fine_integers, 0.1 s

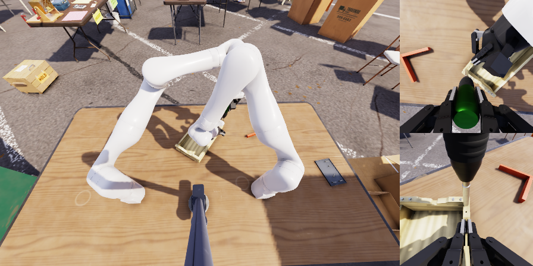R 410 -134 839, 57 -39 -72, -56 -83 0, 3. L 457 -168 975, 0 0 -100, -8 100 0, 32. Camera -90 -2 1573, 54 -2 -84, -3 -100 0
40957,-13433,83943,26009,-8016,10530,344,45736,-16760,97528,1326,-31361,39,3242

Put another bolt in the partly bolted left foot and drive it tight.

40958,-13464,83647,26032,-8020,10470,502,45634,-16856,98528,1312,-31347,61,0
